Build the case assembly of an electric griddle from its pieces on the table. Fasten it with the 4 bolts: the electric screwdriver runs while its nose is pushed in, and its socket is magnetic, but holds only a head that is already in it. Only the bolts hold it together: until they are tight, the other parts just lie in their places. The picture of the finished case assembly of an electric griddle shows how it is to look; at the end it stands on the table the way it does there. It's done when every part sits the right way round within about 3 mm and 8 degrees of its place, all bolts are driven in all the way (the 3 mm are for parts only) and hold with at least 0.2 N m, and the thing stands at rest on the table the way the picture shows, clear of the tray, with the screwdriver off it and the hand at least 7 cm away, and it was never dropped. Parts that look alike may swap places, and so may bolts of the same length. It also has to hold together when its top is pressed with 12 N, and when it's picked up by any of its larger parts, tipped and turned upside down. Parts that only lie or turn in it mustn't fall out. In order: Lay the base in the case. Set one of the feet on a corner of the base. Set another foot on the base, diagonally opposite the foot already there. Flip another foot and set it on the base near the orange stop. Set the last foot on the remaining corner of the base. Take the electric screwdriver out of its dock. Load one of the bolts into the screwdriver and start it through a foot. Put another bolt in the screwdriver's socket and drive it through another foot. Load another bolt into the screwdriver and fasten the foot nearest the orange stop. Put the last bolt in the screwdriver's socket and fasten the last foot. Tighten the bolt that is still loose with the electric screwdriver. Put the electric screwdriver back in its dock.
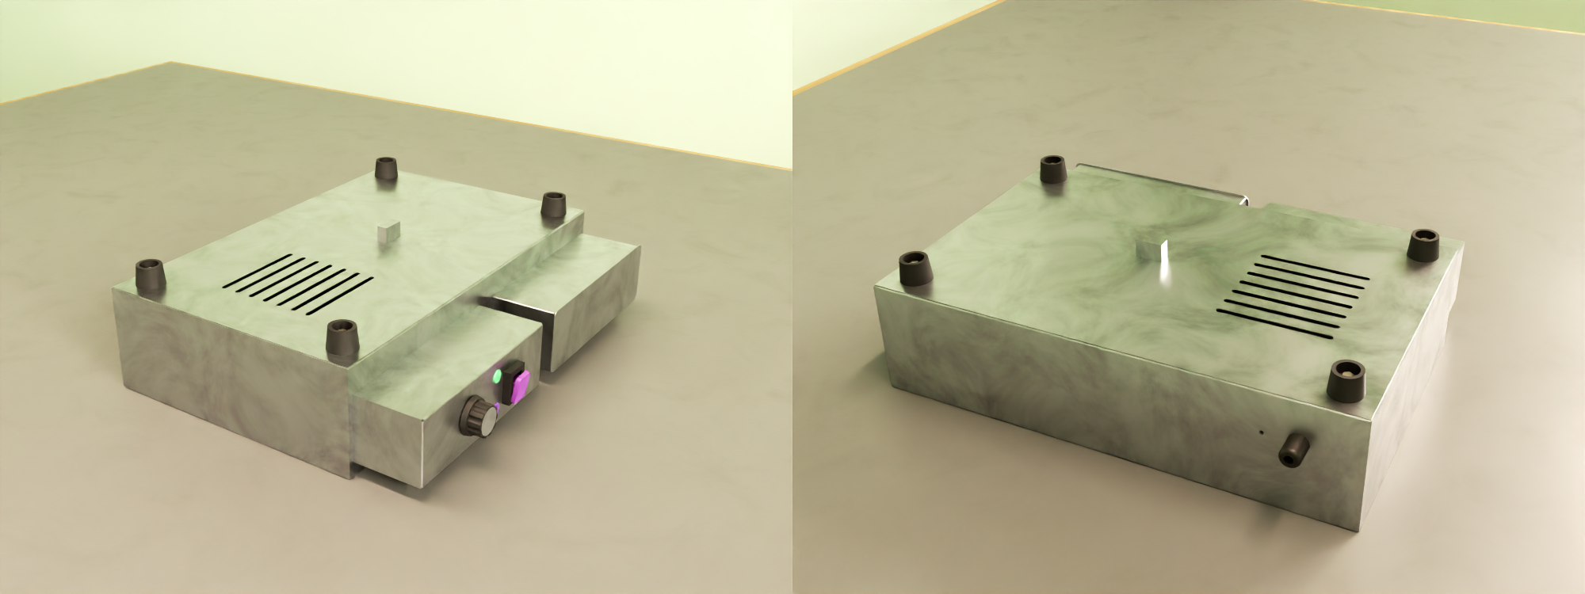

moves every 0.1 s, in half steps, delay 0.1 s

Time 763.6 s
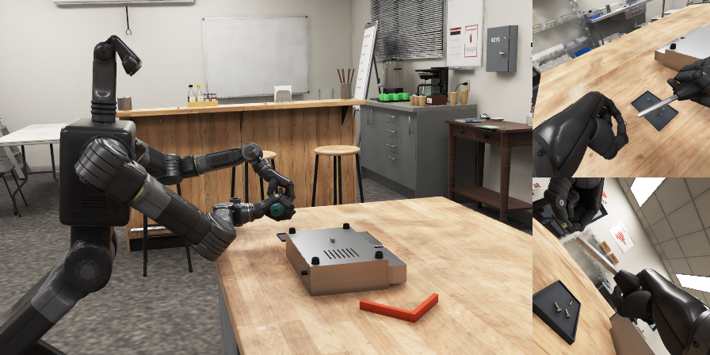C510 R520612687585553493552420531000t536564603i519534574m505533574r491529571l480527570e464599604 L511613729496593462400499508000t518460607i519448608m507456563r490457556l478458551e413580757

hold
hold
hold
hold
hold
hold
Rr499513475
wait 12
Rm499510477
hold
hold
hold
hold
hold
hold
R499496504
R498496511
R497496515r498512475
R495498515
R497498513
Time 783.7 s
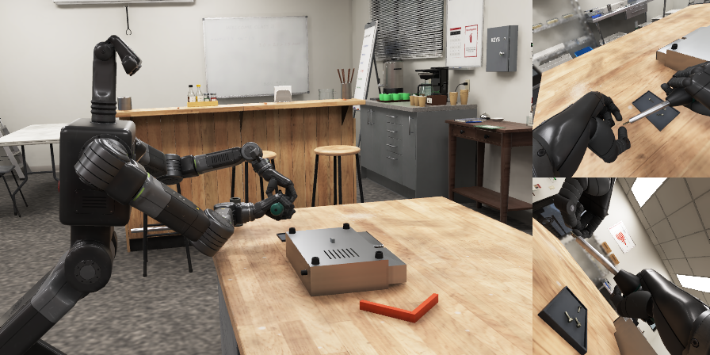C510 R521612691585553492552421531000t536564603i519534574m505533574r491529571l480527570e463598609 L511612731496592462400499507004t518467606i518439608m506457574r490460566l479461560e413580758

R514472462484500503500e533482471 L498494509
R523466462478502505500e545462472 L497494507
R529460463470502504500 L498496500
R534456466466502505500e537456482 L501496494502504498500
R538454467464502506500 L501496485505506497500
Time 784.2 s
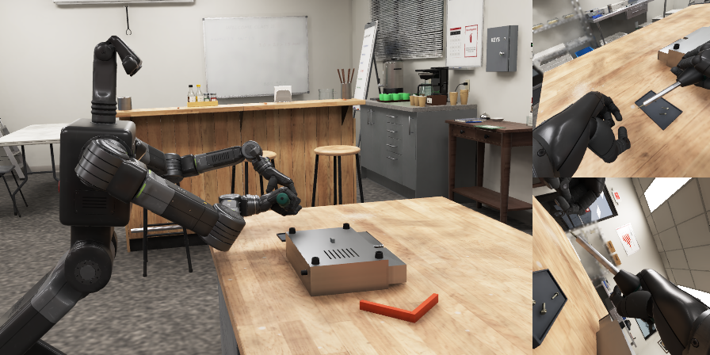C510 R528603681583551478554432549000t537563603i519534574m505533574r491529571l480527570e472590601 L511612732496593463400499509004t518467606i518439608m506457574r490460566l479461560e413580758

R540454467464502506500 L503496477509510496500
R542456465465502508500 L505498468513516495500
R540456467465502508500 L508498459515522495500
R542456467464502506500r498513475 L508494451519526494500
R540458467464500506500e524454489 L507494447521526493500
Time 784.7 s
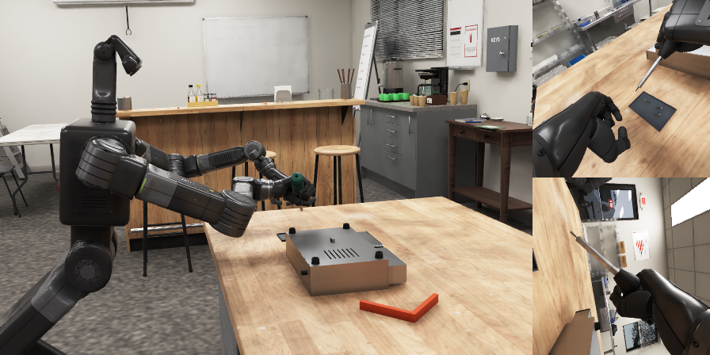C510 R539592673581545461558453567000t537563603i519534574m505533574r491529571l480527570e479580598 L513612724495597476403501526004t518467606i518439608m506457574r490460566l479461560e417580755

R540458467464500506500 L507494447523526491500
R538456467464502506500 L507496447521528491500
R538454467464502506500 L510498449521528491500
R538454467464502506500t497511493 L508498453519524494500
R540456465464502506500 L505498458517520494500
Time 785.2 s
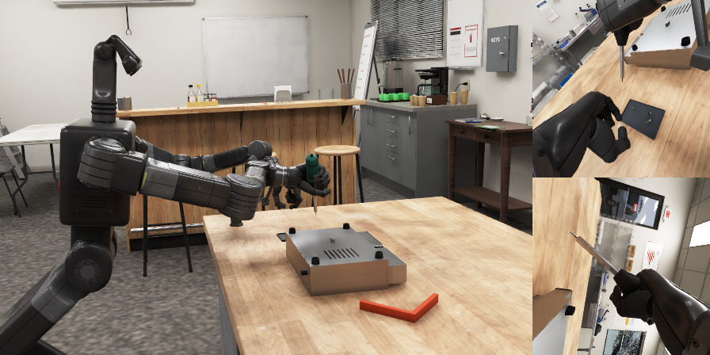C510 R549582665579532447560479577000t537564603i519534574m505533574r491528571l480527570e483569595 L516612713498600495412501547004t518467606i518439608m506457574r490460566l479461560e424580752

R540458465466502505500l498513476 L504498469511516496500
R540456465466500505500 L502498479507510496500
R538456465467500507500 L499496488504506499500
R537456463464502506500 L499496494502502500500
R533464464468502505500
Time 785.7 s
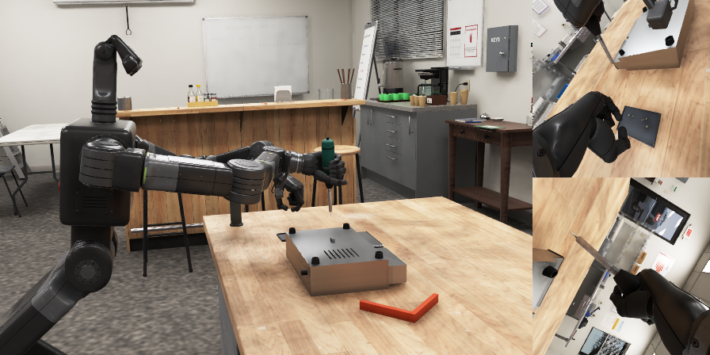C510 R560571656577517438562507578000t537564603i519534574m505533574r491528571l480527570e486560593 L517612709500600500415500553004t518467606i518439608m506457574r490460566l479461560e427580750

R528476469472500504500
R522488477478500505500
R517496484486500503500 L498496498
R509502492495500503500l497513476
R501504496
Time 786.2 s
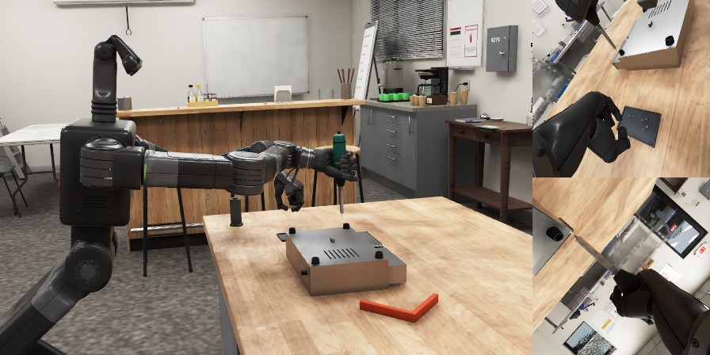C510 R565569652576509436562519576000t537564603i519534574m505533574r491528571l480527570e487557593 L517612709500600500415500552004t518467606i518439608m506457574r490460566l479461560e427580750

R498504498
hold
hold
R497496497
hold
hold
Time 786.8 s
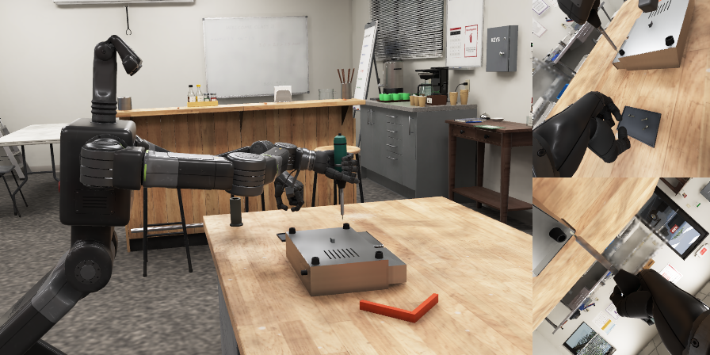C510 R565570652576509436562519576000t537564603i519534574m505533574r491528571l480527570e487557593 L517612710500600500415500552004t518467606i518439608m506457574r490460566l479461560e427580750

hold
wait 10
Rl498513476
hold
Rr499513475
hold
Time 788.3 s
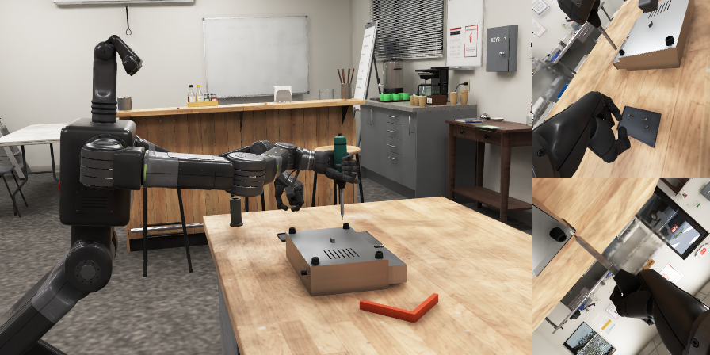C510 R565570652576509436562519576000t537564603i519534574m505533574r492528571l480527570e487557593 L517612710500600500415500552004t518467606i518439608m506457574r490460566l479461560e427580750

hold
hold
Rl497513476
hold
hold
Rr498513475
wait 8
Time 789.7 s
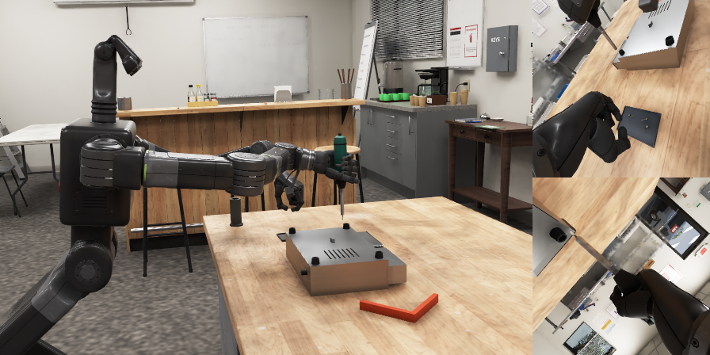C510 R565570652576509436562519576000t537564603i519534574m505533574r491528571l480527570e487557593 L517612710500600500415500552004t518467606i518439608m506457574r490460566l479461560e427580750

hold
hold
Rm500511479
hold
hold
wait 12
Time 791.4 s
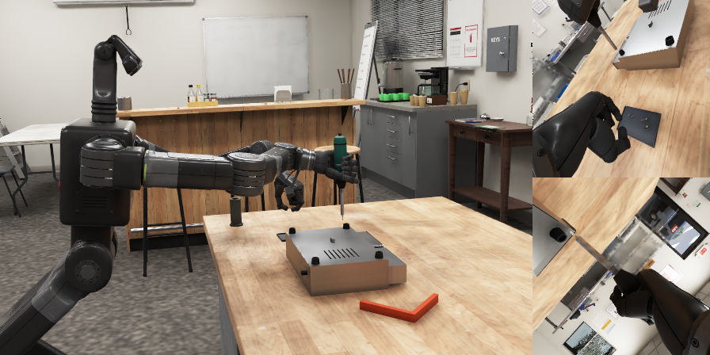C510 R565570652576509436562519576000t537564603i519534574m506533574r491528571l480527570e487557593 L517612710500600500415500552004t518467606i518439608m506457574r490460566l479461560e427580750

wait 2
R499496496l498513476
R502496489
R504498483m499511478
R506500478t497511493
R504504483
R502506489r499513475
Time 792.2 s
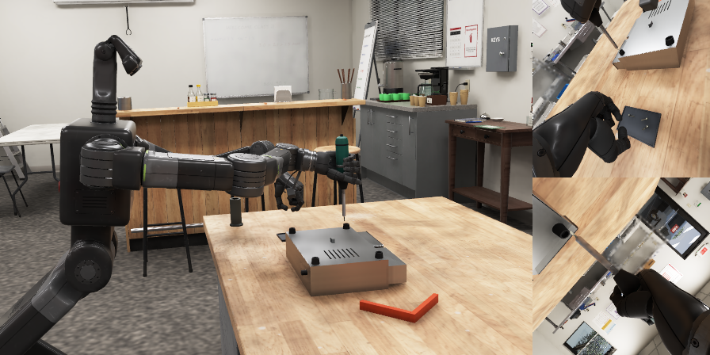C510 R566571649576509436562519576000t536564603i519534574m505533574r491528571l480527570e487558590 L517612709500600500415500552004t518467606i518439608m506457574r490460566l479461560e427580750

R499506496
hold
Rl497513476
hold
R497496497
hold
Rr498513475
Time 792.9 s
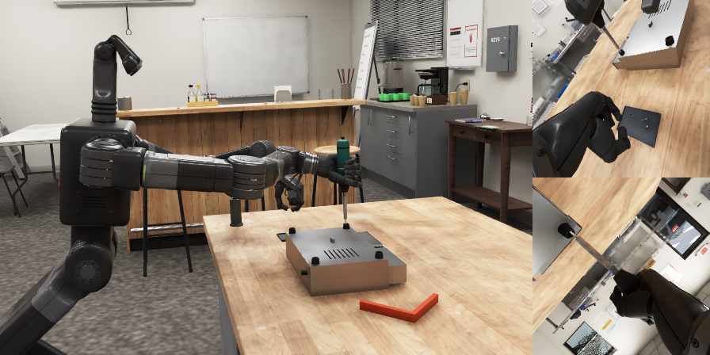C510 R566573649576509436562519576000t536564603i519534574m505533574r491528571l480527570e487559590 L517612710500600500415500552004t518467606i518439608m506457574r490460566l479461560e427580750

hold
R498498498
R498500498
R498500498
R497500497
R497500497
R497502497
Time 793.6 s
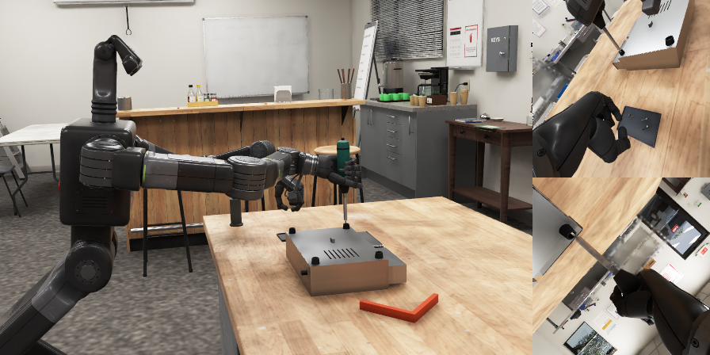C510 R566574649576509436562519576000t536564603i519534574m505533574r491528571l480527570e487559590 L517612710500600500415500552004t518467606i518439608m506457574r490460566l479461560e427580750

hold
R498496498
Rm500511479
hold
hold
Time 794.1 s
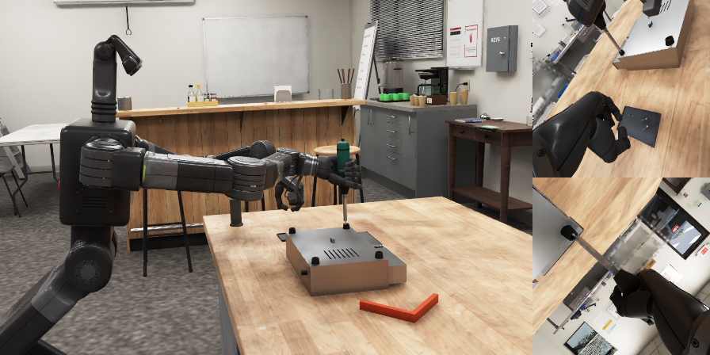C510 R566574649576509436562519576000t536564603i519534574m506533574r491528571l480527570e487559590 L517612710500600500415500552004t518467606i518439608m506457574r490460566l479461560e427580750

hold
hold
hold
Rm499511479
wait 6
Rl498514477
hold
hold
Rr499513475
hold
R499494496
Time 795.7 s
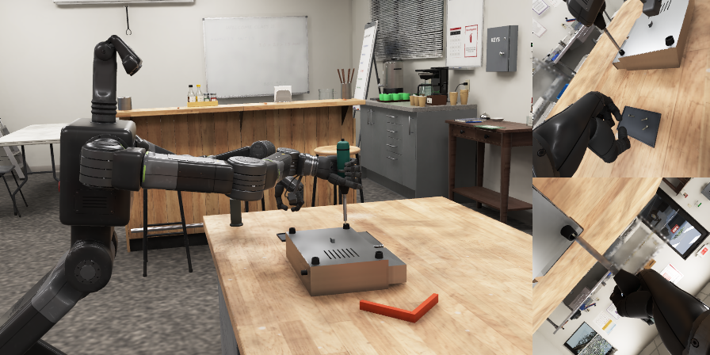C510 R566574649576509436562519576000t536564603i519534574m505533574r491528571l480527570e487559590 L517612710500600500415500552004t518467606i518439608m506457574r490460566l479461560e427580750

hold
R503494493l497513477
hold
R501498494
hold
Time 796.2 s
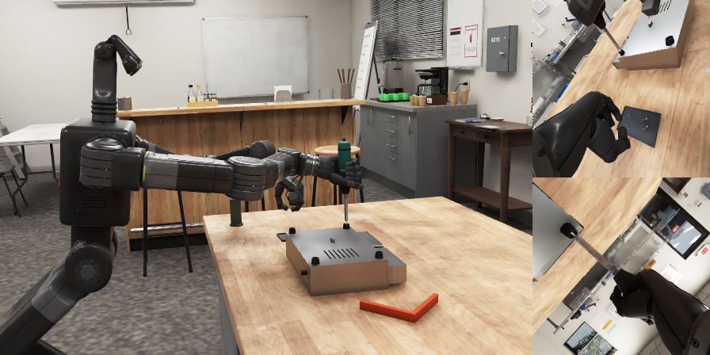C510 R567574648576509436562519576000t536564603i519534574m505533574r491528571l480527570e487559590 L517612709500600500415500552004t518467606i518439608m506457574r490460566l479461560e427580750

R498500498r498513475
R498500498
hold
Rm500511479
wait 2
R498500498
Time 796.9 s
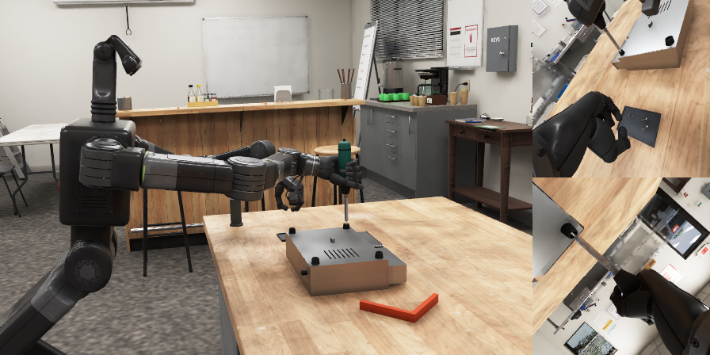C510 R567574648576510436562519576000t536564603i519534574m506533574r491528571l480527570e487559590 L517612709500600500415500552004t518467606i518439608m506457574r490460566l479461560e427580750

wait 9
Rr499513475
hold
hold
hold
R498496498
R498492498
R496492499
R496492499
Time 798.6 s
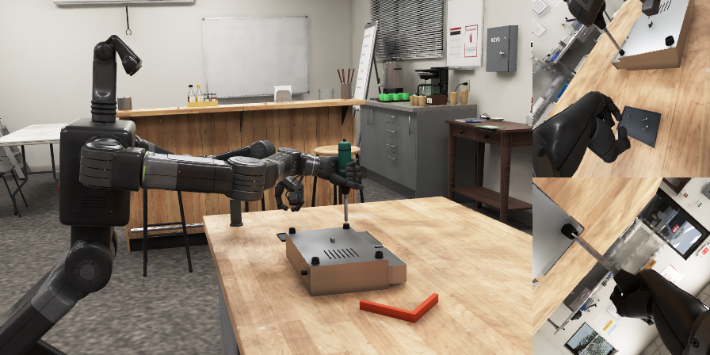C510 R567574648576510436561520576000t536564603i519534574m506533574r492528571l480527570e487559590 L517612710499600500415500552004t518467606i518439608m506457574r490460566l479461560e427580750

hold
R497494497
R497496497r498513475
R497498497m499511479
R498498498
hold
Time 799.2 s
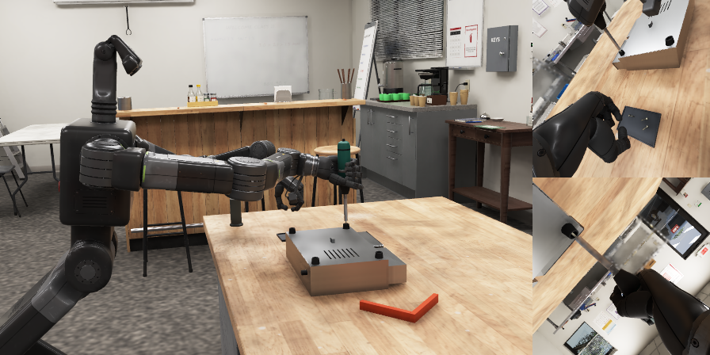C510 R567574648576509436562519576000t536564603i519534574m505533574r491528571l480527570e487559590 L517612710500600500415500552004t518467606i518439608m506457574r490460566l479461560e427580750

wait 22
Rm500511479r499513475
hold
hold
hold
hold
Rt498510493
Rl498513476
hold
Rr498513475
hold
Rt497510494
Rl497513477
hold
hold
hold
hold
hold
Rm499511479
hold
hold
hold
hold
hold
hold
Rt497510494
hold
hold
hold
hold
hold
hold
hold
R497498497
R497500497
R497502497i502510478
R499502496
R499502496
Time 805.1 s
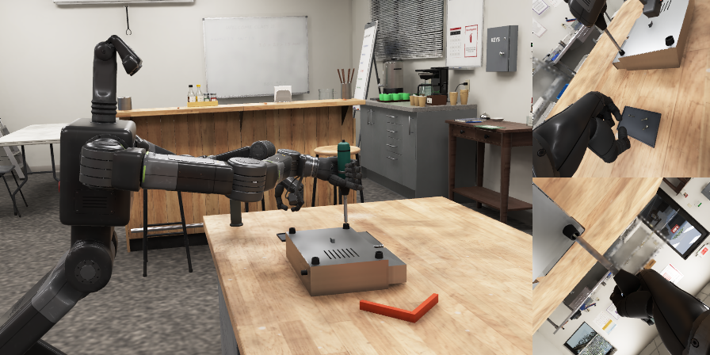C510 R567575648576509436562519576000t536564603i520534574m505533574r491528571l480527570e487560590 L517612710500600500415500552004t518467606i518439608m506457574r490460566l479461560e427580750

R499500496
R497500497
R497500497i501510478
hold
hold
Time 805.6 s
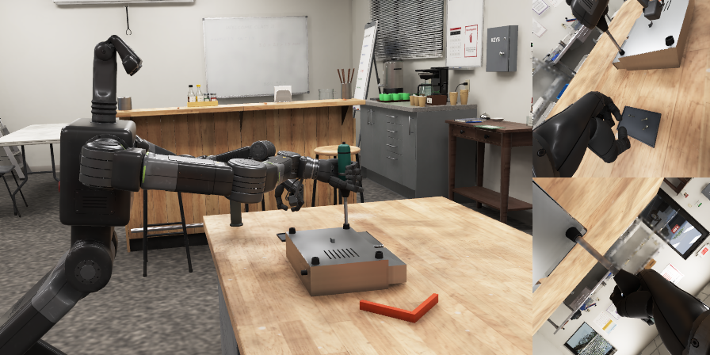C510 R567576648576509436562519576000t536564603i520534574m505533574r491528571l480527570e487561590 L517612710500600500415500552004t518467606i518439608m506457574r490460566l479461560e427580750

hold
Rl498514477
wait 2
Rr499513475
Rm500511479
hold
R498500498l497513477
R498502498
R499504496
R499506496
hold
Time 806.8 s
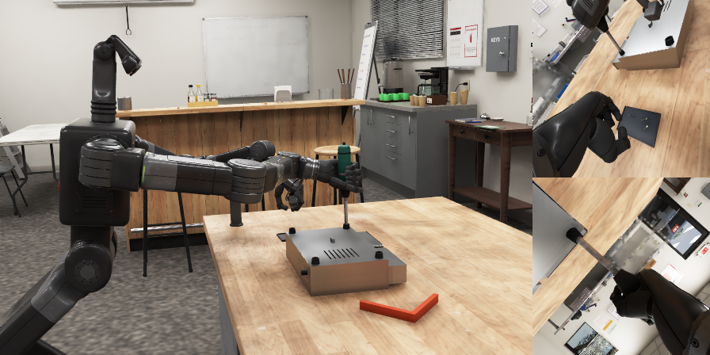C510 R567577648576510436561519577000t536564603i519534574m506533574r492528571l480527570e487561590 L516612709500600500415500552004t518467606i518439608m506457574r490460566l479461560e427580750

Rr498513475
R499504496
hold
hold
hold
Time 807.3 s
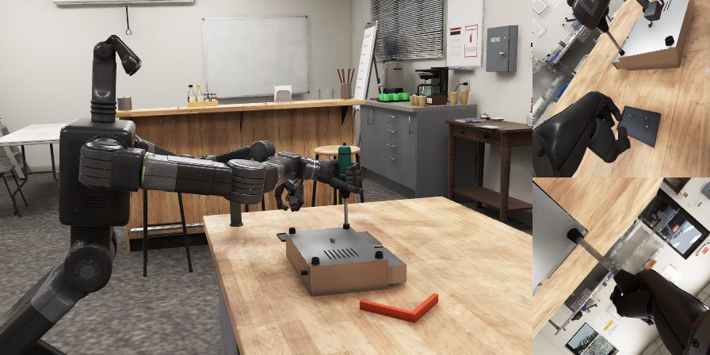C510 R567577648576511436561519577000t536564603i519534574m506533574r491528571l480527570e487561589 L516612709500600500415500552004t518467606i518439608m506457574r490460566l479461560e427580750

R500504498t498510494
hold
R498504498
hold
R497504497
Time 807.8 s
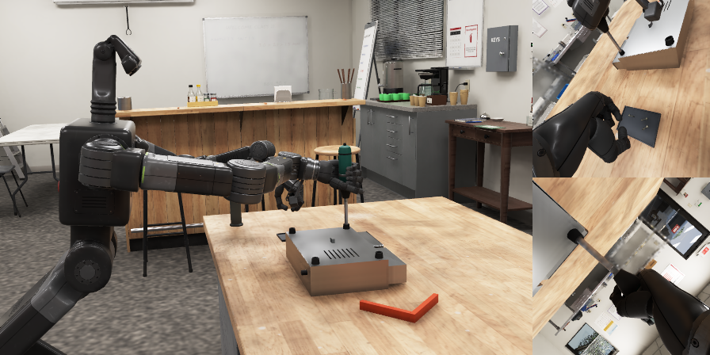C510 R567577648576511436561519577000t537564603i519534574m506533574r491528571l480527570e486561590 L517612709500600500415500552004t518467606i518439608m506457574r490460566l479461560e427580750

hold
hold
R498504498t497510494m499511479
hold
hold
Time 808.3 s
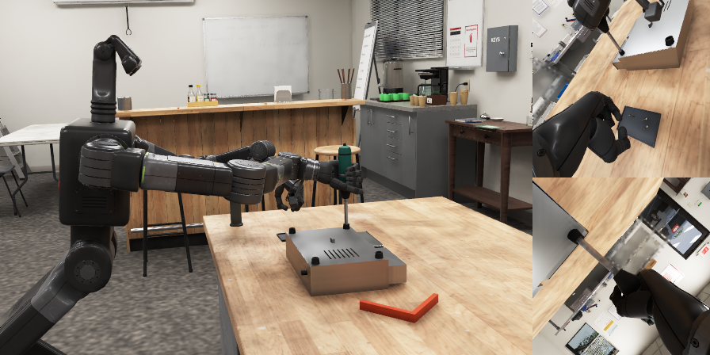C510 R567577648576511436561519577000t537564603i519534574m505533574r491528571l480527570e486561590 L516612709500600500415500552004t518467606i518439608m506457574r490460566l479461560e427580750

Rr499513475
hold
hold
Re475586516
hold
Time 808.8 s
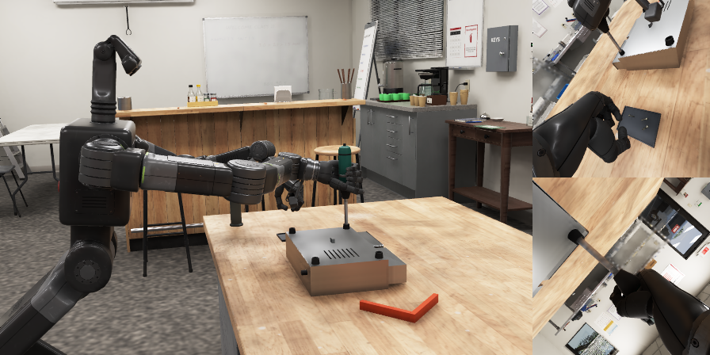C510 R567577648577511437561519577000t537564603i519534574m505533574r491528571l480527570e485565590 L517612709500600500415500552004t518467606i518439608m506457574r490460566l479461560e427580750

hold
R495500497
R495498497
R496496499
R496492501m500511479
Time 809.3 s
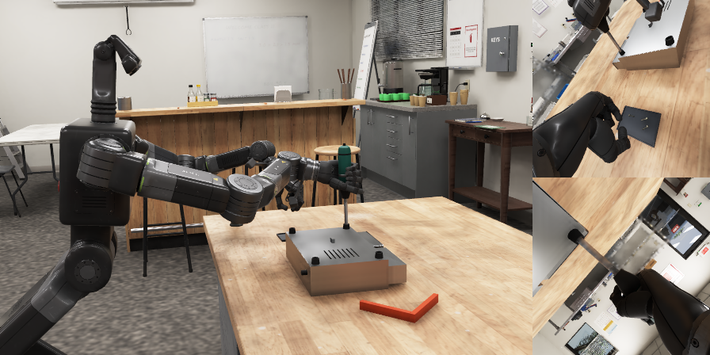C510 R567577648576510436562519576000t537564603i519534574m505533574r491528571l480527570e483572591 L517612710500600500415500552004t518467606i518439608m506457574r490460566l479461560e427580750

R496490501
R496488499
R496486499
R496482499r498513475
R495478497
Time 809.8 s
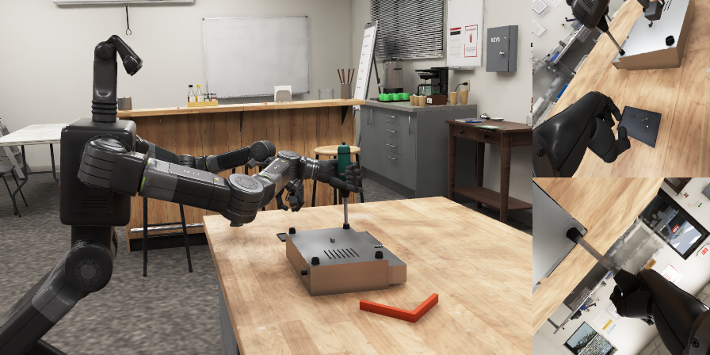C510 R567575648576509436562519576000t537564603i519534573m506533574r491528571l480527570e484571591 L517612710500600500415500552004t518467606i518439608m506457574r490460566l479461560e427580750

R497478497
R499472496
R499470496
R497472497
R497480497l498514477
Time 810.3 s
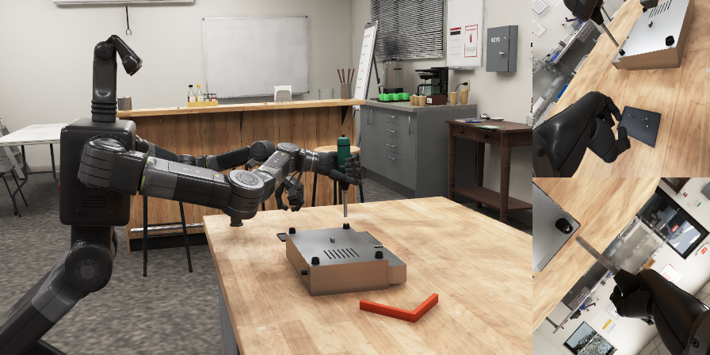C510 R566570648576509436562519576000t537564603i519534573m506533574r491528571l480527570e484569591 L517612710500600500415500552004t518467606i518439608m506457574r490460566l479461560e427580750

hold
hold
hold
hold
Rl497513477
hold
Rm499511479
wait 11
Rm500511479
hold
Rr499513475
hold
hold
hold
hold
hold
hold
hold
Rr498513475l498514477
hold
Rm499511479
hold
hold
Rl497513477
hold
hold
hold
hold
hold
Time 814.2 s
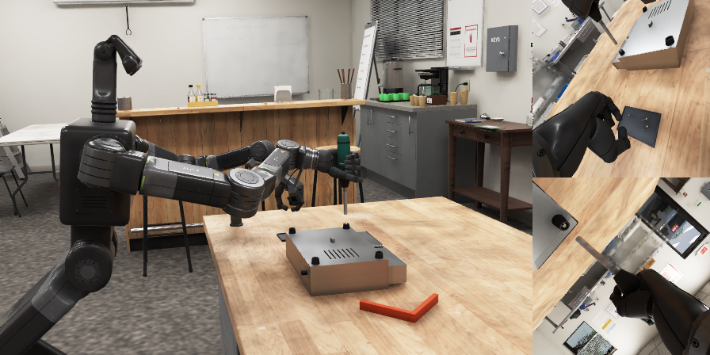C510 R566569648576509436562519576000t537564603i519534573m505533574r491528571l480527570e485568591 L517612710500600500415500552004t518467606i518439608m506457574r490460566l479461560e427580750

hold
hold
hold
hold
Rm500511479
hold
hold
hold
hold
hold
hold
hold
hold
Rr499513475
Rl498514477
hold
hold
Rm499511479
hold
hold
Rl497513477
hold
Rr498513475
hold
hold
hold
hold
hold
hold
hold
Rm500511479
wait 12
Rm499511479
hold
L498498498t500498500i500503499
L497508497495500503500t500499500i500502499
L496520493488500509500t500496499i500504498m500500498r500500498l500499498
L494536489477500515500t500495497i501505497m500500497r500500497l500500497
R498496498t497511494 L491548488471498518500t500495498i501505498m500500497r500500497l501500497
L491554488467498519500m500500497r500500497l501500497
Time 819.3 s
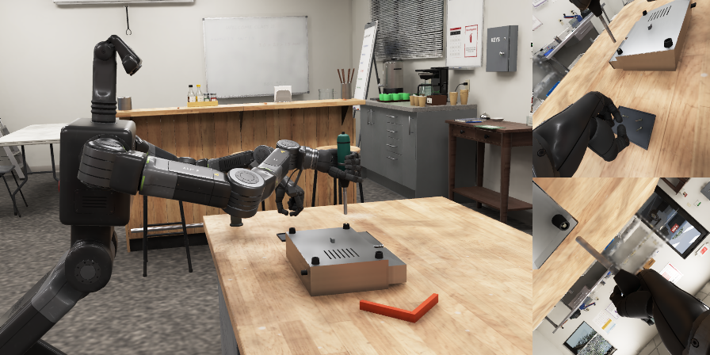C510 R567569648576509436562519576000t537563603i519534573m505533574r491528571l480527570e485568591 L515621707489598483415499552000t518461604i519446605m506457571r490460563l479461557e427584748

L491552488469500519500t500498500i500502500m500500497r500500497
L492546490477500515500t500503503i499496503m500500502r500500502l500500502
L494536493486500509500m500500502r500500504
L495524495t500503502m500500502
Rt497511492m500511479 L497512497498500500500i500499500m500500502l500500502
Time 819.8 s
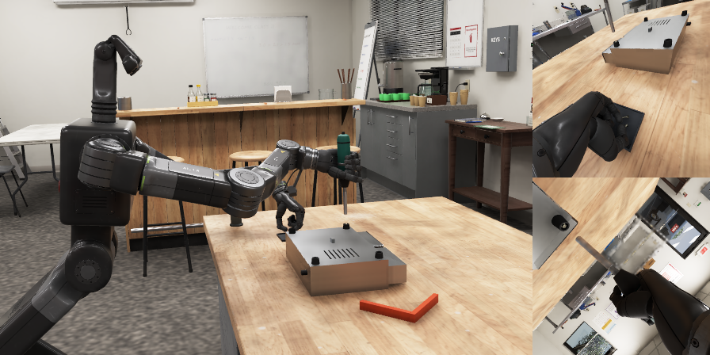C510 R566569648576509436562519576000t537563604i519534573m505533574r491528571l480527570e485568591 L513630705480593468415499552000t518463607i518442608m506457572r490460565l479461558e428589744

Rr499513475 L498504498
Rl498514477 Lm500500502
Lm500499501
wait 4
L498498498
L498500498
Rl497513478 L498502498
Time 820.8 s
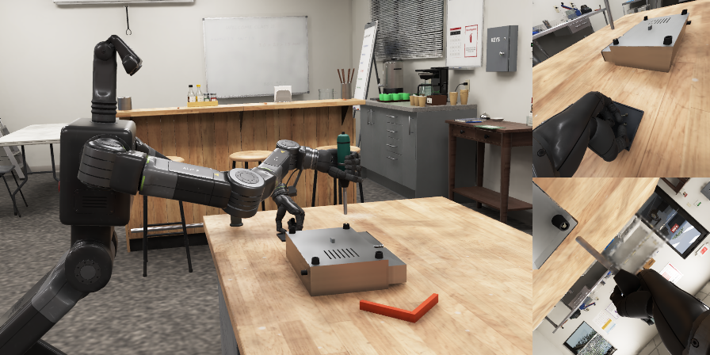C510 R566569648576509436562519576000t536564602i519534573m506533574r492528571l480527570e485568591 L513631705480593468415499552000t518464607i519442608m506456574r490460566l479461559e428590743

Rt497510494 L497502497
L497502497
L499502496
L500502498
Rr498513475 L498496498
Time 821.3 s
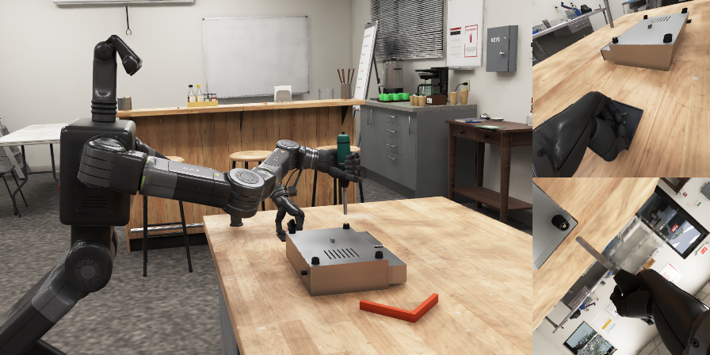C510 R566569648576509436562519576000t536564603i519534573m506533574r492528571l480527570e484568591 L513632705480593468415500552000t518463606i519442608m506456574r490460566l479461559e428590743

L498496498t499500500
Rm499511479
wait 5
L498498498
L500502498
L500504498t500496500i500504500
Lt500497500i500505500
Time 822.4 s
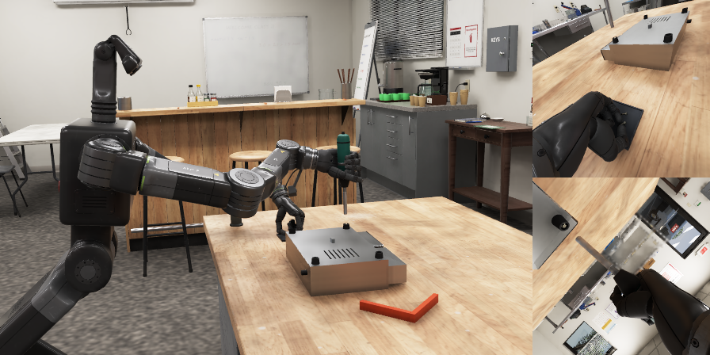C510 R566569648576509436562519576000t536564603i519534573m505533574r491528571l480527570e484568591 L514632705480593468415500552000t518463606i519443608m506456574r490460566l479461559e428590743

Lt500497500
Rl498513477 Lt500497501i501504500
hold
Lt500501500i500501500
Lt500499498i500503498m500500499r500500499l500500499
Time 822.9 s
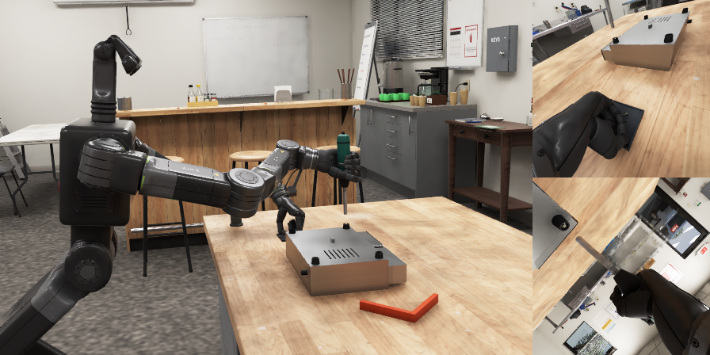C510 R566569648576509436562519576000t536564603i519534573m505533574r491528571l480527570e484568591 L514632705480593468415500552000t518460607i519447608m506456574r490460566l479461559e428590743

L495500497t500497497i501505497m500500497r500500497l500500497
Rl497513477 L496494499t500495497i501505497
L496492499t500494497i501505497m500500497r500500497l501500497
L500490498m500500497r500500497
Lm500500497r500500497l501499498
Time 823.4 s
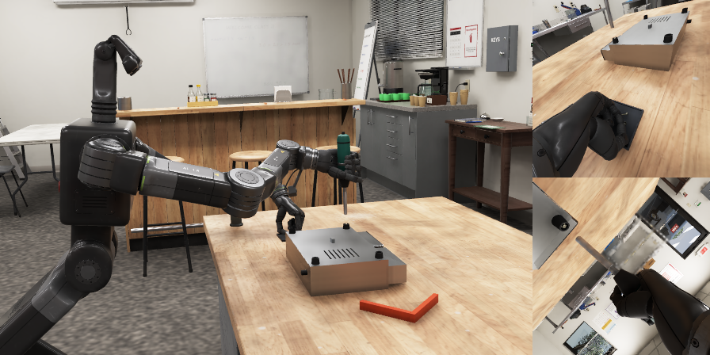C510 R566569648576509436562519576000t536564603i519534573m505533574r491528571l480527570e484568591 L513632705480593468415499552000t518460606i519447608m507456570r490460561l479461555e428590743

Lm500500497r500500497l500500498
L498496498m500500497l500500498
Lm500500497r500499497l500500498
Lm500500497
Rm500511479 Ll500499499
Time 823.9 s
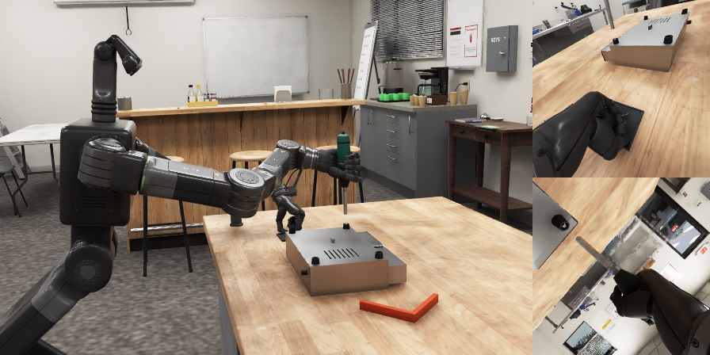C510 R566569648576509436562519576000t536564603i519534573m505533574r491528571l480527570e485568591 L514631705480593468415499552000t518460606i519447608m507456564r491459557l479460552e428590743

L497496497t501490495i501509495m500499499r499498500
Rt498510494 L497494497t502484490i503514490l500499500
L497492497t503482488i502517488r499498499l500499500
L498490498
Rl498514477 L498488498i503517487m500500499l500499499
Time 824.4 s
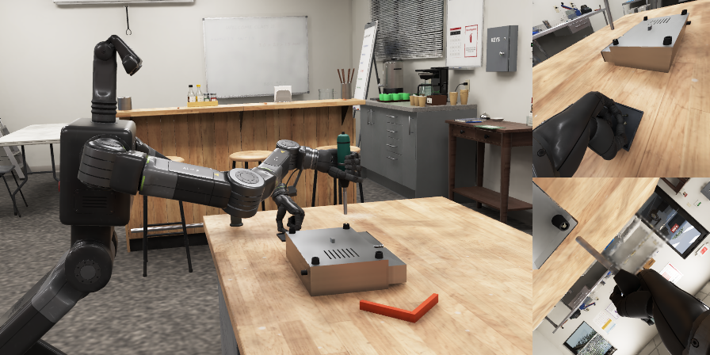C510 R566569648576509436562519576000t537564603i519534573m506533574r491528571l480527570e485568591 L513630705480593468415499552000t516460606i519447608m507455564r490457557l478459552e428589744

L498486498
L498486498
hold
hold
hold
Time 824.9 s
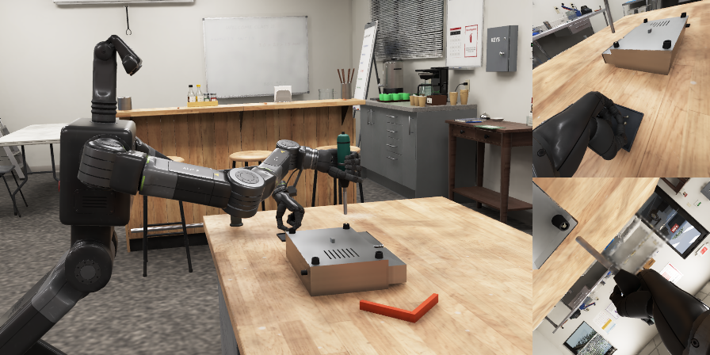C510 R566569648576509436562519576000t537564603i519534573m506533574r491528571l480527570e485568591 L513628705480593468415499552000t516460606i519447608m507455563r490457556l478458551e428589744

Rt497510494l497513477
hold
hold
hold
hold
Lt505482487
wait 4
Rm499511480
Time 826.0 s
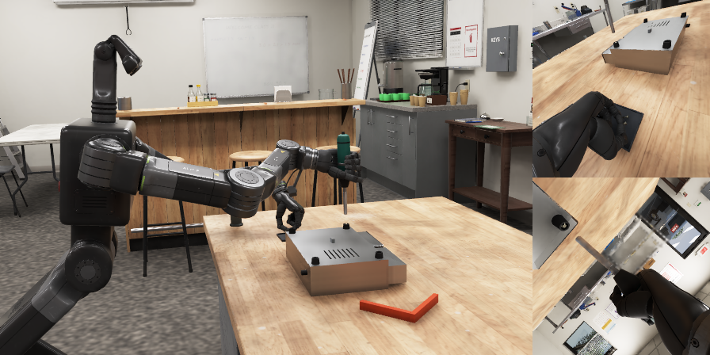C510 R566569648576509436562519576000t537564603i519534573m505533574r492528571l480527570e485568591 L513629705480593468415499552000t517460606i519448608m507455563r490457556l478458551e428589744

hold
hold
hold
Rr499513476
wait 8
Lt505482488
hold
Li504516487
hold
Lt504482487
Rm500511479
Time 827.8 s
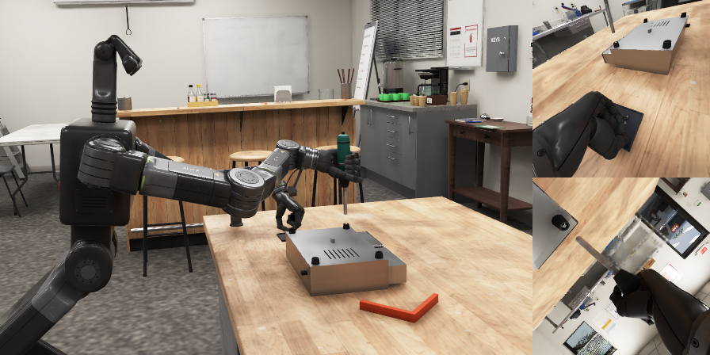C510 R566569648576509436562519576000t537564603i519534573m505533574r492528571l480527570e485568591 L513629705480593468415499552000t519460606i519448608m507455563r490457556l478458551e428589744

Rr498513475
hold
hold
Rl498514477
hold
hold
hold
hold
Rl497513477
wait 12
Rt496511493
hold
Lt503482487
Rm499511480
hold
hold
Rt497510494
hold
hold
hold
hold
hold
Rt498510494 L500494498
R498494498 L500492498
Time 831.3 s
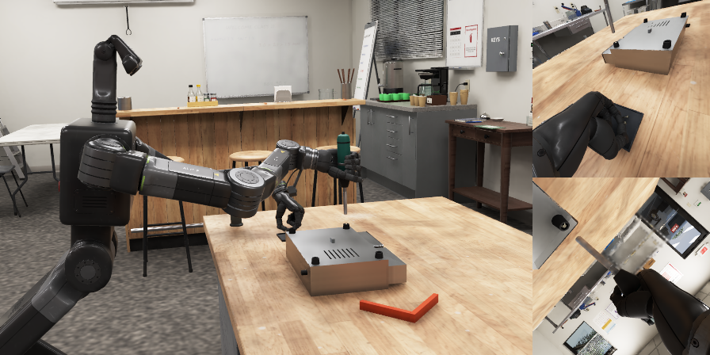C510 R566569648576509436562519576000t536564603i519534573m505533574r491528571l480527570e485568591 L513628705480593468415499552000t519460606i519448608m507455563r490457556l478458551e428589744

R496494501504500501500 L500488500500498500500
R493496506510500498500l498514477 L498484502
R488500511516500497500 L501478506500494500500
R485506515522498495500 L502474510500490500500
R484510520525498495500 L503472516500484500500
